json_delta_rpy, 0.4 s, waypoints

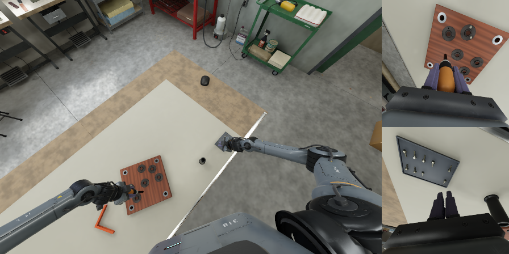R 361 -301 82, 32 19 -93, -84 51 -19, 9. L 234 329 216, -13 -14 -98, 97 20 -15, 31. Base. Camera 213 -17 1024, 35 -11 -93, -30 -95 0

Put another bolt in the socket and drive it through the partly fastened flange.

{"right": {"position": {"x": 9.9, "y": -48.6, "z": -31.4}, "rotation": {"roll": 0.1, "pitch": 11.0, "yaw": -27.7}}, "left": {"position": {"x": -17.6, "y": 66.7, "z": -19.7}, "rotation": {"roll": -0.1, "pitch": 0.1, "yaw": 0.0}, "grip": 0.00}, "base": {"forward": 0.2, "left": 0.2, "turn_left": 0.0}}
